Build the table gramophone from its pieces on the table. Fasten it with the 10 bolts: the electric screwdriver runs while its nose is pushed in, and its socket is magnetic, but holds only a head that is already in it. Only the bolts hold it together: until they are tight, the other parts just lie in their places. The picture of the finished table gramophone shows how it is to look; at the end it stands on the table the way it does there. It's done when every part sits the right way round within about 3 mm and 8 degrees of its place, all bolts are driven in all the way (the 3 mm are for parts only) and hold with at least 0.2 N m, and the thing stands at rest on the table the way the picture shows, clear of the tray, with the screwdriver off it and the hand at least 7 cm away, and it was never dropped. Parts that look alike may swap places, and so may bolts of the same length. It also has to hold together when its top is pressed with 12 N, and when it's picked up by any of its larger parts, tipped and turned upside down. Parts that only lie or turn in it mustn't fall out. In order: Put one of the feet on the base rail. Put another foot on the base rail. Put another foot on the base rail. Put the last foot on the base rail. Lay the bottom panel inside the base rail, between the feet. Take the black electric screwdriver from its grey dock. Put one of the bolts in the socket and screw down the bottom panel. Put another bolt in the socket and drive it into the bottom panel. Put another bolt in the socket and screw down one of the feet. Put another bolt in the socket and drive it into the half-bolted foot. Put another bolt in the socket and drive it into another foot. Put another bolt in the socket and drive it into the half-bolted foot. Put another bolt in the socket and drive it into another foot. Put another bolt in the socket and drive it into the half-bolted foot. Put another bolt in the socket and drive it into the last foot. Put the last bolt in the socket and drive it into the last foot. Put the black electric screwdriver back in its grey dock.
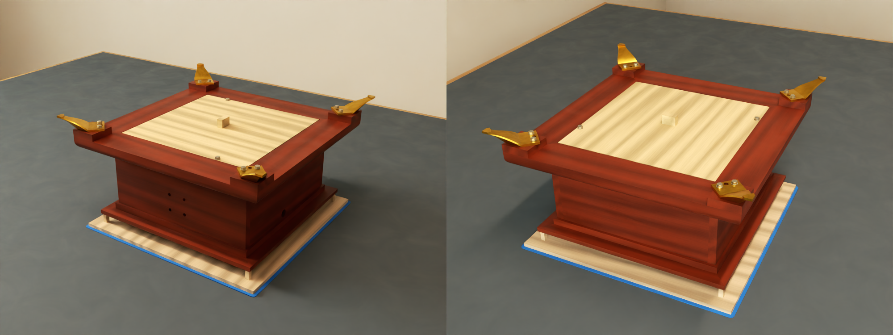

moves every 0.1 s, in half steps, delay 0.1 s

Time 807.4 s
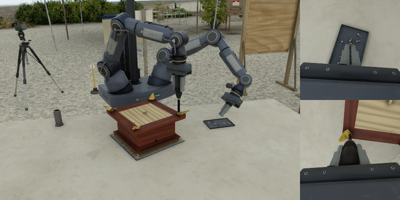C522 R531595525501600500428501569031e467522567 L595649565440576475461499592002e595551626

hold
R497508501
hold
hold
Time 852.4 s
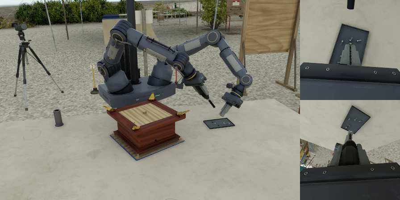C522 R569615553559578523437526573031e468534555 L596649565440576475462499592002e595551626

R510528510
R503512506
R501502503501500498500
hold
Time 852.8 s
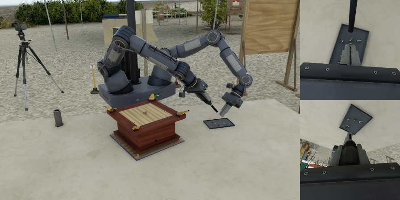C522 R572620555561576524437526573031e470537554 L596649565440576476462499592002e595551626

hold
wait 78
R497498501
R498500503
R503502506
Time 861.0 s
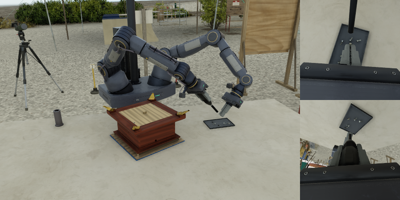C522 R572621555561575525438526574031e470537554 L596649565440576476462499592002e595551626

R509506508
R512510507
R511510509
R507506508
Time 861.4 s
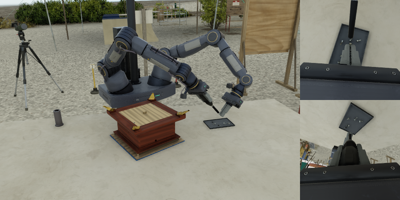C522 R574623556561575525438526574031e473539554 L596649565440576476462499592002e595551626

R502504505 L497496501
R499502502
R499500502
hold
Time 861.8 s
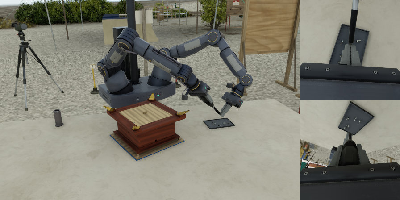C522 R575624557561575525438526574031e474540554 L596649565440576476462499592002e595551626

R499498502
R500500500
hold
R499498502
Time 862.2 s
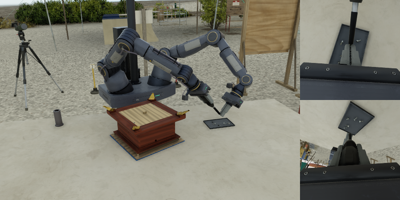C522 R576625557561575525438526574031e474540554 L596649565440576476462499592002e595551626

hold
R499498502503504499500
R500498500511514504500
R500498500526530510500 L497498501
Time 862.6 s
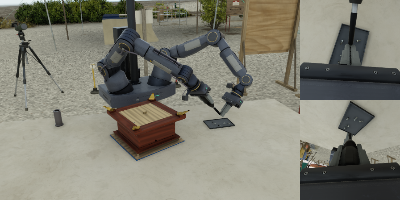C522 R576625557561575525440523577031e475540554 L596649565440576476461499592002e595551626

R497498501543554517500
R496500502554570522500e511490518
R495498504558574524500
R495498504556572523500
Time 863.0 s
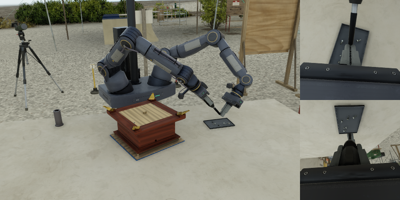C522 R576625557561575525481483597031e477538558 L596649565440576476462499592002e595552626

R498496503553568523500
R501496503546558519500
R502496501532538513500
R500496500508508502500
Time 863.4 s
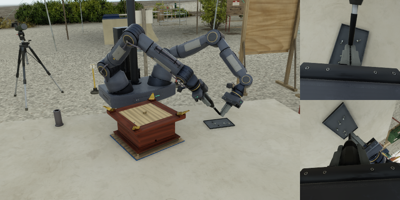C522 R577625558561576525524453585031e480535563 L596649565440576476462499592002e595551626

R497498501480474491500
R497498501458448481500
R497498501447432477500
R497498501443428475500e484522468
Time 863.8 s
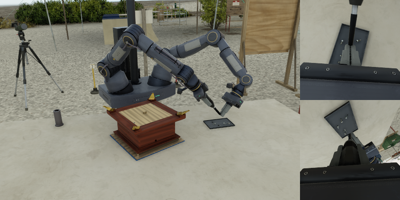C522 R577625558560576525491476597031e479537560 L596649565440576475462499592001e595551627

R499498502441426474500
R497498501445430476500
R499498502453440478500
R499496502466456483500
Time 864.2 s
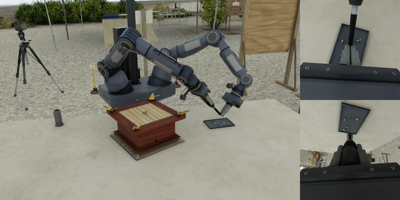C522 R577625557561575524444519581031e475540555 L596649565440576476462499592001e595551627

R499496502484478491500
hold
hold
hold
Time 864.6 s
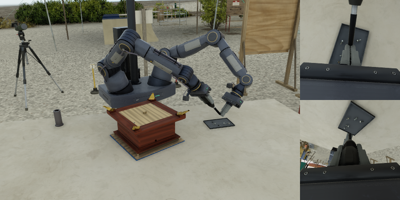C522 R577625557561575525437527573031e475541554 L596649565440576476462499592001e595551627

hold
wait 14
L496498500498500499514
L496498500498500499508
hold
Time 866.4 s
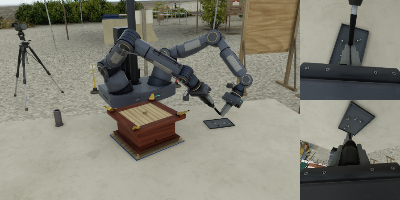C522 R577625557561575525437526573031e475541554 L596649565440576475462500592002e595551627

hold
hold
L499498502500500500497
hold
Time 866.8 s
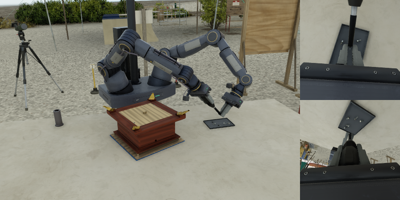C522 R577625557561575525438527574031e475541554 L596649565440576475462500592007e595551627

L497498501
R497498501500500500500
R496496500
R491492500
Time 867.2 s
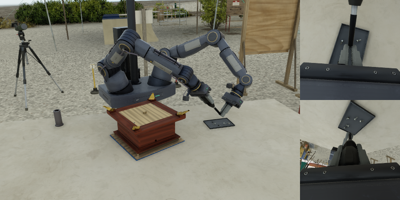C522 R577625558561575525438527573031e475541554 L596649565440576475462500592007e595551627

R483482497499500502500 L497498501500500500506
R471472498 L497498501500500500504
R456462500497500505500 L497498501499500497500
R441456506496500511500 L498500499501502494500
